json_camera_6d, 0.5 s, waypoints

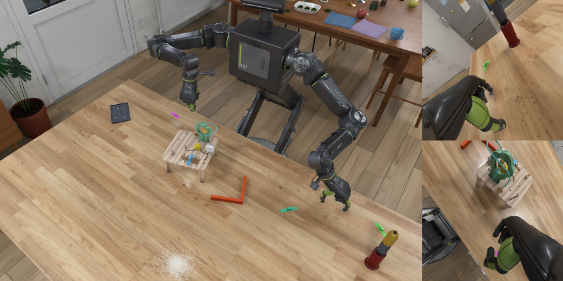R -72 -178 1558, 16 27 95, -24 94 -22, 14, tips 17 27 107, 17 68 108, 6 44 74, -10 40 66, -21 39 60. L 481 251 1289, 3 70 71, -87 -33 36, 49, tips 15 -3 125, 15 -90 125, 6 -43 74, -10 -40 66, -21 -39 59. Base. Camera 1890, -2 -70 -71
{"right": {"position": [-0.072, -0.178, 1.558], "rotation": [0.957, 0.194, -0.214, -0.241, 0.944, -0.224], "gripper": 0.014, "thumb": [0.017, 0.027, 0.107], "index": [0.017, 0.068, 0.108], "middle": [0.006, 0.044, 0.074], "ring": [-0.010, 0.040, 0.066], "little": [-0.021, 0.039, 0.060]}, "left": {"position": [0.481, 0.251, 1.289], "rotation": [-0.484, 0.636, -0.601, -0.875, -0.327, 0.357], "gripper": 0.049, "thumb": [0.015, -0.003, 0.125], "index": [0.015, -0.090, 0.125], "middle": [0.006, -0.043, 0.074], "ring": [-0.010, -0.040, 0.066], "little": [-0.021, -0.039, 0.059]}, "base": [0.000, 0.000, 0.000]}

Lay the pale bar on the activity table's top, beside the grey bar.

{"right": {"position": [-0.072, -0.178, 1.558], "rotation": [0.957, 0.194, -0.214, -0.241, 0.944, -0.224], "gripper": 0.014, "thumb": [0.017, 0.026, 0.106], "index": [0.017, 0.067, 0.108], "middle": [0.006, 0.043, 0.074], "ring": [-0.010, 0.040, 0.065], "little": [-0.021, 0.039, 0.060]}, "left": {"position": [0.479, 0.254, 1.281], "rotation": [-0.485, 0.635, -0.601, -0.874, -0.329, 0.357], "gripper": 0.047, "thumb": [0.015, -0.006, 0.122], "index": [0.015, -0.086, 0.120], "middle": [0.006, -0.043, 0.074], "ring": [-0.010, -0.040, 0.065], "little": [-0.021, -0.040, 0.059]}, "base": [0.000, 0.000, 0.000]}
